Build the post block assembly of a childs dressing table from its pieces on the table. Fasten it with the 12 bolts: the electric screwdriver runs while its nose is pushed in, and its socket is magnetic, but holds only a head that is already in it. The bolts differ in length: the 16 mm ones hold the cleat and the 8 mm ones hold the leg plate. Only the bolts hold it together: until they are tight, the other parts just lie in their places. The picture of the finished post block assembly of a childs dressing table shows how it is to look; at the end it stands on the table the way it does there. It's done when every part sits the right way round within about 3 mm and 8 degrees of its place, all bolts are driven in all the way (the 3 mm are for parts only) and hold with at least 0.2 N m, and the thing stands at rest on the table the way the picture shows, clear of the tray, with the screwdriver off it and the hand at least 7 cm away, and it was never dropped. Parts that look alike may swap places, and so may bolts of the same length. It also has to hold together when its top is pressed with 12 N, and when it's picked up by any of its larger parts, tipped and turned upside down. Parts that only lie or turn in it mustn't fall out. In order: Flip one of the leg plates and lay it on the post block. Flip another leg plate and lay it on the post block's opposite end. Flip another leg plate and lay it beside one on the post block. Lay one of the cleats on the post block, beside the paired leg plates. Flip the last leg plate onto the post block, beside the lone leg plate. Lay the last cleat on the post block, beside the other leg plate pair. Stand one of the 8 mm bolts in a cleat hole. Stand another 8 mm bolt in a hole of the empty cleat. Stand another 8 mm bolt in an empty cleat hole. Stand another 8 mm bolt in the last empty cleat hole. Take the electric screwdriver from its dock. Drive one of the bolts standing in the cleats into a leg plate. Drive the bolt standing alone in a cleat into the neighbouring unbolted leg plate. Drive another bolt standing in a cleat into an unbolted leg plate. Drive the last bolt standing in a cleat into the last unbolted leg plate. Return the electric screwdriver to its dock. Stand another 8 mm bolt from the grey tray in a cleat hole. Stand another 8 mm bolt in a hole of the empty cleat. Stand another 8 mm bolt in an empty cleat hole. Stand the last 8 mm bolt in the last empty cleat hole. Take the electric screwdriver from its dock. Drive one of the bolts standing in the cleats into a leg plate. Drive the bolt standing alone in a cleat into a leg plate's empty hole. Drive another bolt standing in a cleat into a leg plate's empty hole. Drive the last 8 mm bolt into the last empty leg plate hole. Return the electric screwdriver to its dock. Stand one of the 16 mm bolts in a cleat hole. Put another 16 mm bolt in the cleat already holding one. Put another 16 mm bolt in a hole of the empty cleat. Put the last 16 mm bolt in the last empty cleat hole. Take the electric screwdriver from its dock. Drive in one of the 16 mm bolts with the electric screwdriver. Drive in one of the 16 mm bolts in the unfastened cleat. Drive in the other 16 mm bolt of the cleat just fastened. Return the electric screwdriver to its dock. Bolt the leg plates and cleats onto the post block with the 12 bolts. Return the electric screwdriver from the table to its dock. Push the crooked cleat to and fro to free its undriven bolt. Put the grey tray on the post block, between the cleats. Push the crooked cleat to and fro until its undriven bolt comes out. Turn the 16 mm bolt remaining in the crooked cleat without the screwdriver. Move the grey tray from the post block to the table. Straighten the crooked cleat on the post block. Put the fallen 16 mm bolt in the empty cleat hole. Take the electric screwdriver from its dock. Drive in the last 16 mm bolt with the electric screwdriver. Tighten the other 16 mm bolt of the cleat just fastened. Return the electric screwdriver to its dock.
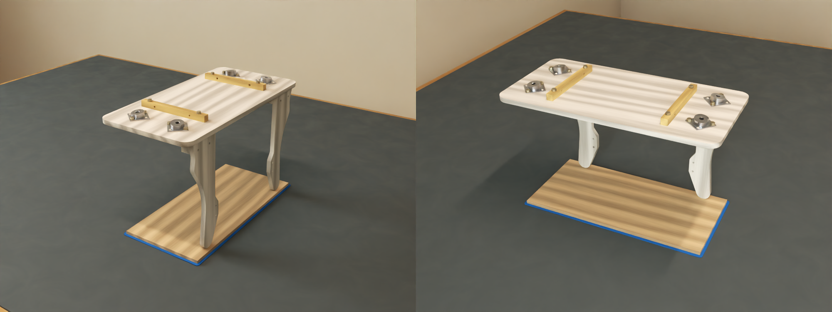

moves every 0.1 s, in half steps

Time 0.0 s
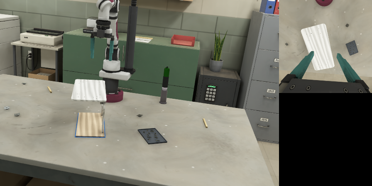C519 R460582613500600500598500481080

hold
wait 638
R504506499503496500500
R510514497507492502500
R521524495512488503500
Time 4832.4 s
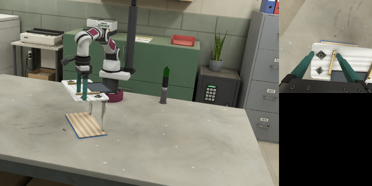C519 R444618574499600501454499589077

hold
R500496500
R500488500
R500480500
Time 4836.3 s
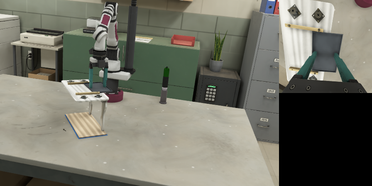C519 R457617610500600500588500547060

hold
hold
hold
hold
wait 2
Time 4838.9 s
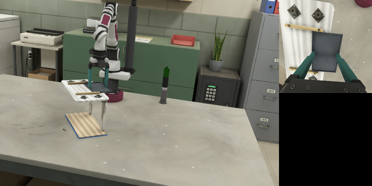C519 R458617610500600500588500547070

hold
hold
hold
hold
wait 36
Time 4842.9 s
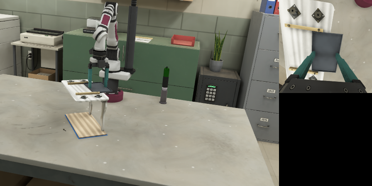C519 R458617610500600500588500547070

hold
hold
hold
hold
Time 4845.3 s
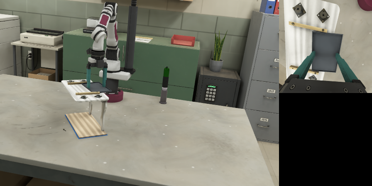C519 R456617610500600500585500553070

hold
hold
hold
R500492500
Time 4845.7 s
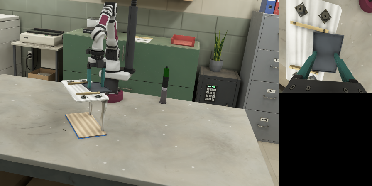C519 R455617610500600500583500556060

R500484500
R500480500
R500478500
R500484500500468500500
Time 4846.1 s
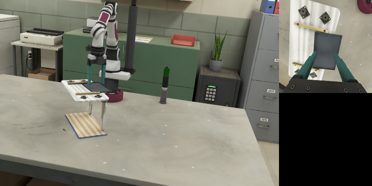C519 R455613610500600500583500556060

R500494500500424500460
R500500500500396500460
R500500500500388500460
R499500498498386501460
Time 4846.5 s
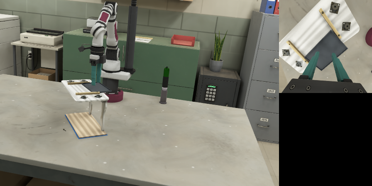C519 R455613610500600501532499595043

R499500498498388501460
R491498477500412500471
R478498444500446500500
R471500424500466500500
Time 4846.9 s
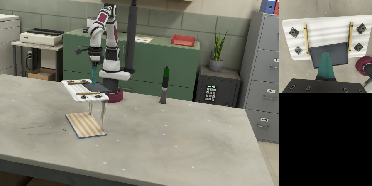C519 R452612602500600501467499594000

R471502417498472501500
R471502417498474501500
R469500418498474501500
R465500416497472500500
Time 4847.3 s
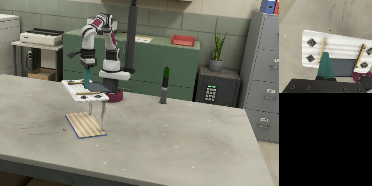C519 R446612585499600502449498586000

R465502416497472500500
R475502439496480501500
hold
R497508492498500501500
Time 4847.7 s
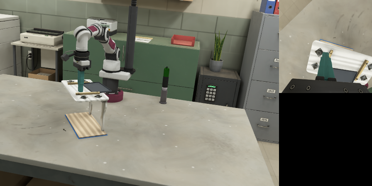C519 R443613575499600501439499579000

R499516498
R499520498
R499516498
R500512500
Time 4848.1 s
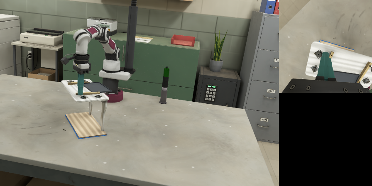C519 R442616575499600501440499580000

R500508500
R500504500
hold
hold
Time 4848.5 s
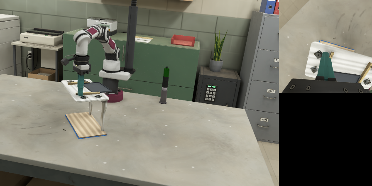C519 R442617575499600501440499580000

hold
hold
hold
hold
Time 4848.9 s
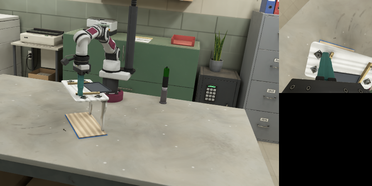C519 R442617575499600501440499580000

hold
R500500500500500500528
hold
R500500503
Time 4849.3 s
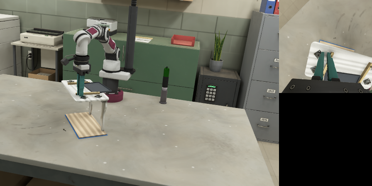C519 R442617575499600501440499580008

hold
hold
R505502496
hold
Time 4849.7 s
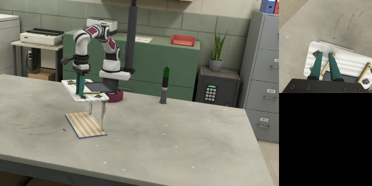C519 R442617576499600501439498580021

hold
hold
hold
hold
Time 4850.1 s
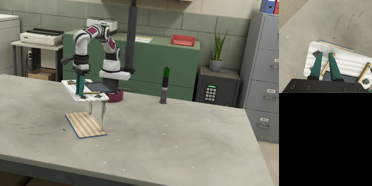C519 R442617576499600501439498580021

hold
hold
hold
hold
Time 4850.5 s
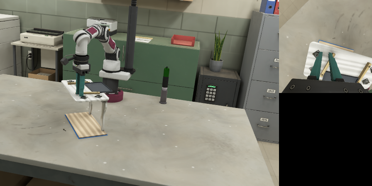C519 R442617576499600501439498580021

hold
hold
hold
hold
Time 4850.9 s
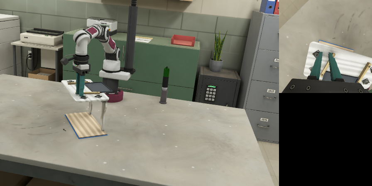C519 R442617576499600501439498579021

hold
hold
hold
hold
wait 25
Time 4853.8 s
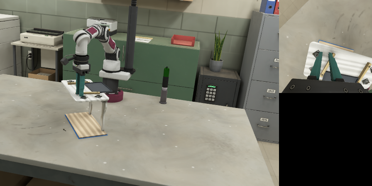C519 R442617576499600501439498579021

hold
hold
hold
R503502498
